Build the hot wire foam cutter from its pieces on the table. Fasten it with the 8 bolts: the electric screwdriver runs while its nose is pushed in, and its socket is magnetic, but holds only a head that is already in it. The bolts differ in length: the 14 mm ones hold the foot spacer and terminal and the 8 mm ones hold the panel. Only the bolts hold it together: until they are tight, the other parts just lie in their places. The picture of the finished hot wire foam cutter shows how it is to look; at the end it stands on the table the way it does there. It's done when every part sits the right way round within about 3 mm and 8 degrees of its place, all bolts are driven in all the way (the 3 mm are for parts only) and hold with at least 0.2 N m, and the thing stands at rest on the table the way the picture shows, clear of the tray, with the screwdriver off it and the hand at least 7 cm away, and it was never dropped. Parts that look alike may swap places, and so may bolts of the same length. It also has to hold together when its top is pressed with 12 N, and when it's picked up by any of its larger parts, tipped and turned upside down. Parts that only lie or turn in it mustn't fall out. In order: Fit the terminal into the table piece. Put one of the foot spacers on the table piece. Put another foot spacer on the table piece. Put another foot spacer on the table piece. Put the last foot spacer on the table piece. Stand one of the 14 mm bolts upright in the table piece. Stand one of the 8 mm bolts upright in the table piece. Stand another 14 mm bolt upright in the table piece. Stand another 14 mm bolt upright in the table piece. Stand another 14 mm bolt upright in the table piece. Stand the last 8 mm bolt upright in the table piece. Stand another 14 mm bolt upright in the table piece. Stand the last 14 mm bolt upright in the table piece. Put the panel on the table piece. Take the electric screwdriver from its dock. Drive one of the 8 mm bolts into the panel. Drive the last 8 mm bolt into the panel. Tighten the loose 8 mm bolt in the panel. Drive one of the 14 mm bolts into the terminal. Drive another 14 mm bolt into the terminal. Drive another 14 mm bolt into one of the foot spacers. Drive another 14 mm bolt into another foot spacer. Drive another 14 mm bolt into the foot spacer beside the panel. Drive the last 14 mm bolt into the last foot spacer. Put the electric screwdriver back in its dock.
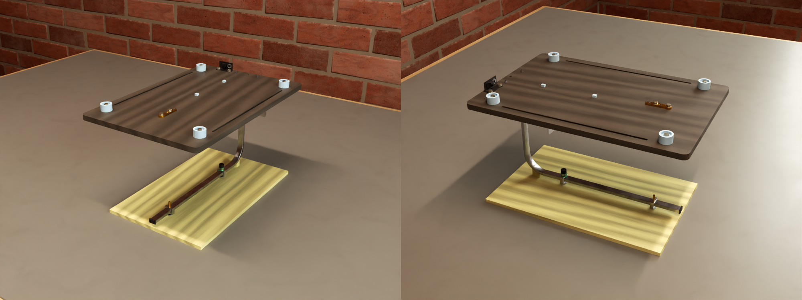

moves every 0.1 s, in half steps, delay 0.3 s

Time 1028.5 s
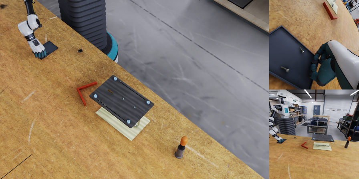C555 R364928615494599487578497437003t517534606i518560607m506543574r490541566l479539560e343850708

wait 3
Ri499501501
hold
R500498502
R498496504
R495496507
R495498507i500501500
R495496507i500500499
R495496507
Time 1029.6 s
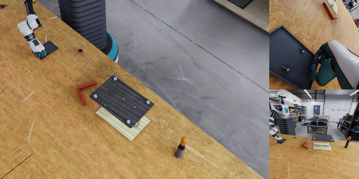C555 R364927615494599487578497437004t517534606i518561608m506543574r490541566l479539560e342849708

R495496507
R497496506
R497496506
R495496507
R496490504
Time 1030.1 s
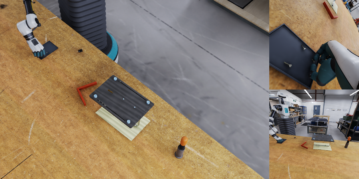C555 R362928617494599487578497437004t517533606i518561608m506543574r490541566l479539560e340849710

R504480502
R506468499t500501500i500499500
R504458498t500502499i500498499m500500498r500500498l500500498
R500462498m500500497r500500497
R502478500m500500497l500500497
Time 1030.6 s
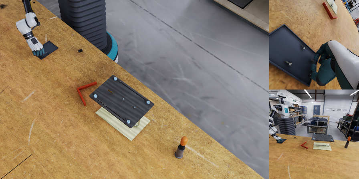C555 R361925617494599487578497437004t517534606i518561608m506543574r490541566l479539560e338848711

Ri500499500m500500497r499500497
R502496500m500500497l500501498
Rt500501500r500501498
Ri500499500
hold
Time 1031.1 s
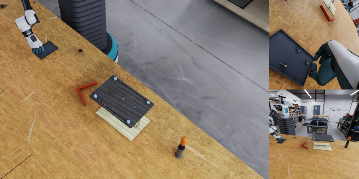C555 R361920617494599487578497437001t517536605i518559607m506544570r490541562l478540556e334845711

hold
Rt500501500i500499500
hold
hold
Rt500499501i500501501m500500506r500499505l501498503
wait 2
Rl500500501
hold
Rl500501501
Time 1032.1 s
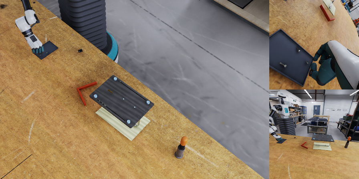C555 R361920617494599487578497437000t517536606i519558608m506543573r490540565l479539558e335845711

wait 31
R502496502
R502486502
R500474502500502500500
R500470500502510502500
R502476500504522504500
R504486502506530503500
R506494501504534504500
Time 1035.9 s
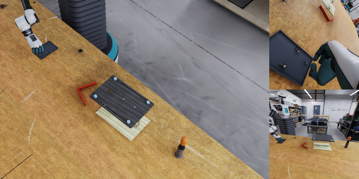C555 R361918617494599487578497437000t517536606i519558608m506543574r490541566l479539559e333844711

R504498500502536504500
R504500500500538502500
R502498500498536500500
R502498502496536500500
R502500502494534501500
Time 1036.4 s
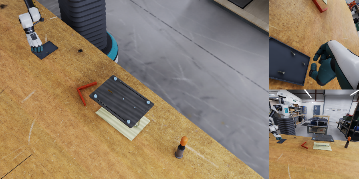C555 R361915617489599494560501420000t517536606i519558608m506543574r490541566l479539559e334847714

R502504502494530499500
R502506502494522499500
R502510502496514500500
R502512502498508500500
R502514500
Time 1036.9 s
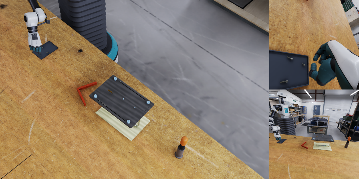C555 R362916617488599494534498406000t517536606i519558608m506543574r490541566l479539559e339852718

R502510502
hold
hold
hold
hold
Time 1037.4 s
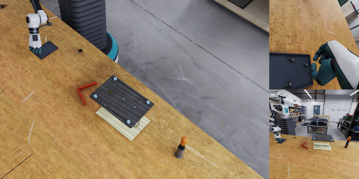C555 R362920617488599493527497404000t517536606i519558608m506543574r490541566l479539559e342854719

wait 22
R502500500
R504510500
R508518501
R510524503
R508522503
R506518501
R504512500
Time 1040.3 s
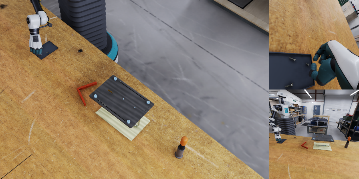C555 R362922617488599493527497404000t517536606i519558608m506543574r490541566l479539559e344855719

R502508502
R500506502
R500502502
hold
hold
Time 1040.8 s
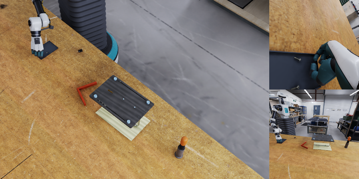C555 R363927617488599493527497404000t517536606i519558608m506543574r490541566l479539559e348857719

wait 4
R500498500
R500500500
hold
R502500502
hold
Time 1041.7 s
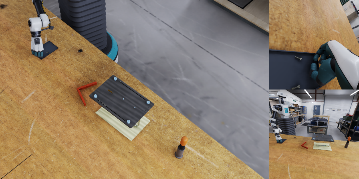C555 R363927617488599493527497404000t517536606i519558608m506543574r490541566l479539559e348857719

R502500502
R502500502
hold
R502496502
hold
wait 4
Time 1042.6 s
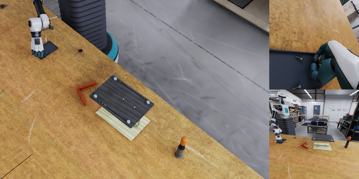C555 R363928617488599493527497404000t517536606i519558608m506543574r490541566l479539559e348857719

Rt500504500i500495500
hold
Ri500495500
Rt500503500i500496500
Rt500503500
Rt500501500
Rt501501498i501498498m500500499r500500499l500500499
Rm500500497r500500497l500500498
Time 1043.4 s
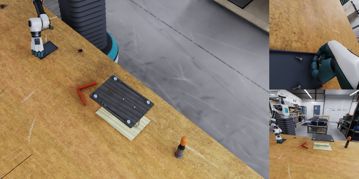C555 R363928617488599493527497404000t517540607i519553608m506543574r490541566l479539559e348857719

Rt500503498i500497498l500500497
Rt500503499i500497499m500500497r500500497
Rm500500497l500501498
Rr499501498
Rm500500498
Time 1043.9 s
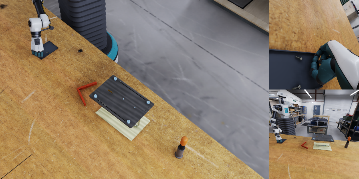C555 R363928617488599493527497404000t518539606i519552608m507543572r490541563l479539557e348857719

hold
hold
Rl501500499
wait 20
R508484503500504502500
R523452510504510504500t500502499
R542420514507516505500l500499501
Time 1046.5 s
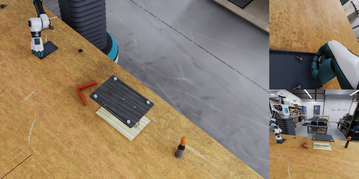C555 R363928617488599493527497404000t518539606i519552608m507544568r490541561l479541555e348857719

R554406516507522507500m500500501r500500501
R560406518505528508500
R560408518503534506500
R560412520501538506500
R558416520500538504500
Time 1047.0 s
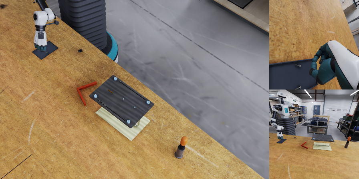C555 R371913620484599499515501401000t518539607i519552608m507543569r490541561l478540556e349858720

R554420520498538504500
R550424519498540502500
R548426517496540502500m500500501
R546430515496540500500
R544432513496540498500
